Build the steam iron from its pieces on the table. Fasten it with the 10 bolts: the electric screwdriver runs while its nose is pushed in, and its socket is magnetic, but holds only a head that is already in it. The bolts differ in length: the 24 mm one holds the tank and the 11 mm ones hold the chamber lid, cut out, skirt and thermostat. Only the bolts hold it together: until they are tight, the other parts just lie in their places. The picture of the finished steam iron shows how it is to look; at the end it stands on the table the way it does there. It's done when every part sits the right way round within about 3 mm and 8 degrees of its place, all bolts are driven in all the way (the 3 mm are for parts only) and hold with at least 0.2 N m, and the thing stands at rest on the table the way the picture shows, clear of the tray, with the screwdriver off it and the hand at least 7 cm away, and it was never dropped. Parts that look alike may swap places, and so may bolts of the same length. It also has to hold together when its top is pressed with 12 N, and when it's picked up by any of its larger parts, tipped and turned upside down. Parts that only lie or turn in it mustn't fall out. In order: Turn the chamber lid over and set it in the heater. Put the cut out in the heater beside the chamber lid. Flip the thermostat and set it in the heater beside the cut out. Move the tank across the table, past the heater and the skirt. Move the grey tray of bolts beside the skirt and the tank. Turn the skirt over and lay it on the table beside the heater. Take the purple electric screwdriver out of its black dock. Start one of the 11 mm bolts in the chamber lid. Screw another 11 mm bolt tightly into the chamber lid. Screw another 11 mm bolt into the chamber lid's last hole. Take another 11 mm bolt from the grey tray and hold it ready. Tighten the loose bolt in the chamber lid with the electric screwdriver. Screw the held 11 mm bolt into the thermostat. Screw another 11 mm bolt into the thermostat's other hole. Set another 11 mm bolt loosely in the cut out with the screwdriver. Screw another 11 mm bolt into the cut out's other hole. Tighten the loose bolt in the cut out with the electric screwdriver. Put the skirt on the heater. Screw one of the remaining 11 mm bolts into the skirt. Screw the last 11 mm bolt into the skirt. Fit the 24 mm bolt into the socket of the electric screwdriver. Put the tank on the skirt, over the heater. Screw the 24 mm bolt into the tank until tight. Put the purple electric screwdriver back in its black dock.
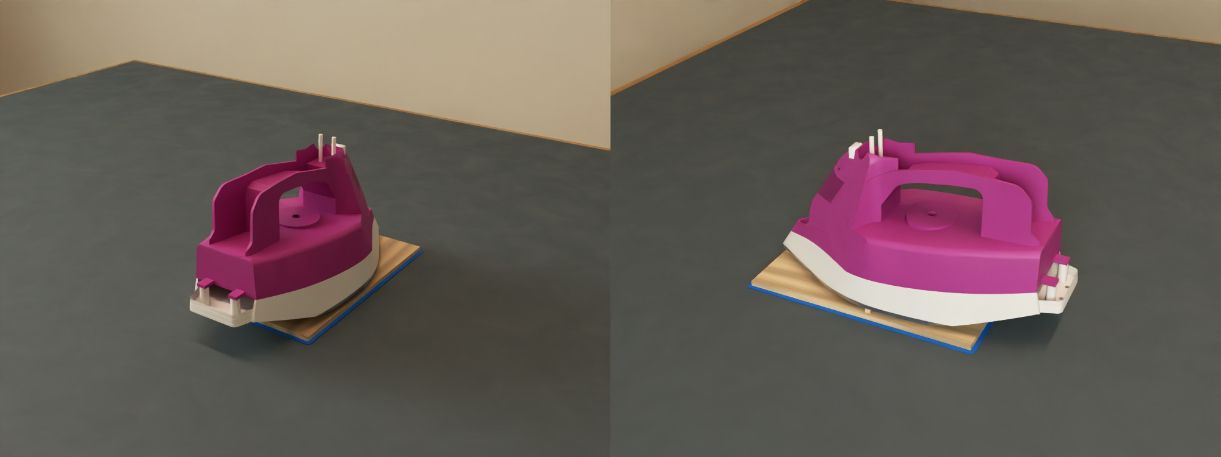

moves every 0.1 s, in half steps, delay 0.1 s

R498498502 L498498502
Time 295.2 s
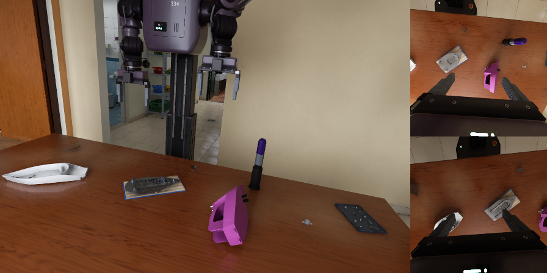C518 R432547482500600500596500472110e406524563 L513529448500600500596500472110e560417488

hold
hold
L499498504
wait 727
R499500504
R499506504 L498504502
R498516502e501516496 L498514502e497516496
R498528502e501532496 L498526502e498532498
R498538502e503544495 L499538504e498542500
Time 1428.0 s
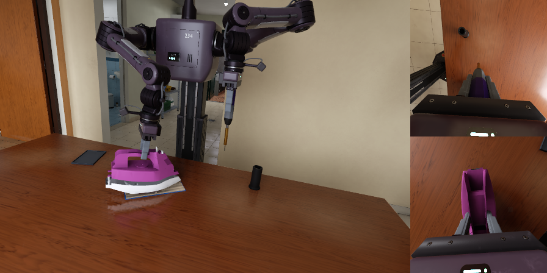C518 R451587444486599494464500593036e410485489 L525539447500600500472500404029e584454488

R503518504
R504524503
R509522505
hold
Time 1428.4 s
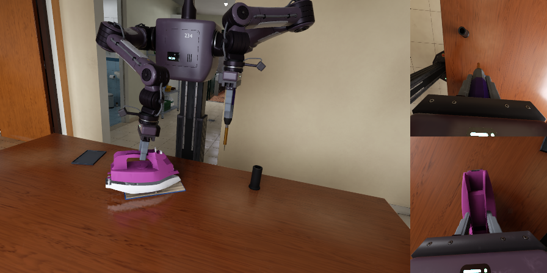C518 R450588443485599494465500594036e410486489 L524539448500600500472500404029e584454488

hold
hold
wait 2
R513516508499500496500
hold
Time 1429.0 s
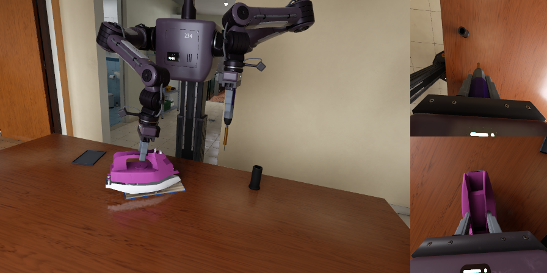C518 R450588443484599494464500593036e411486489 L525539447500600500472500404029e584454488

hold
hold
hold
hold
hold
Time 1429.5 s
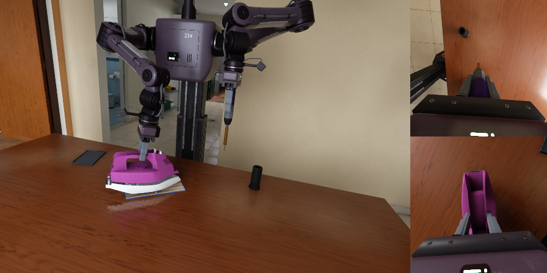C518 R450588443484599494464500593036e411486489 L525539447500600500472500404029e584454488

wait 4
R513512508496500501500
R509500507493500511500
R507494507492500515500
R504496512
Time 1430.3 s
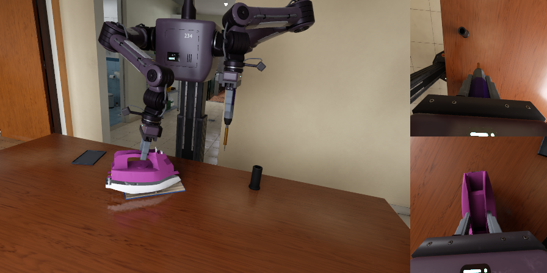C518 R451587444479597492464500593036e413486489 L525539447500600500472500404029e585454488

hold
R499502504
R500502498
R503502494
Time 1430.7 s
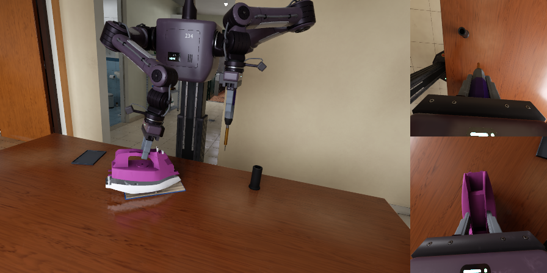C518 R451587444477597491464501593036e414485489 L525539447500600500472500404029e584454488

hold
R498500500
R495500507
R493500511496502501500
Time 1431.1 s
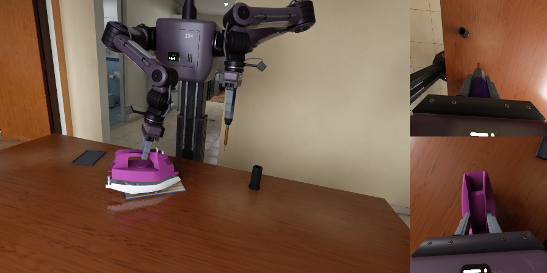C518 R451587444477597491464500593036e416486489 L525539447500600500472500404029e584454488

R493500509
R496500501
R499500494
R501500492
